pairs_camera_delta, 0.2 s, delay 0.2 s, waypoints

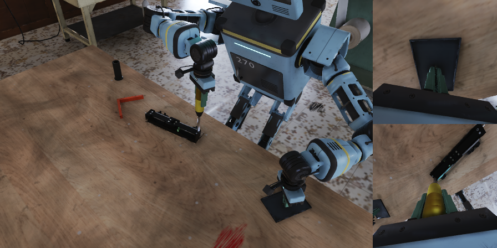R 55 -90 1068, -1 73 68, -44 -62 65, 35. L 351 274 972, 14 71 69, -11 -68 72, 3. Base. Camera 879, 1 -73 -68

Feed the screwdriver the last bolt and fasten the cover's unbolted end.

R: position x=+0 y=+1 z=+1 rotation rx=-0.1 ry=-0.2 rz=-0.2 grip=-9 | L: position x=+0 y=+0 z=+1 rotation rx=+0.3 ry=+0.2 rz=+0.0 grip=-3 | base forward=+0 left=+0 turn_left=+0.0
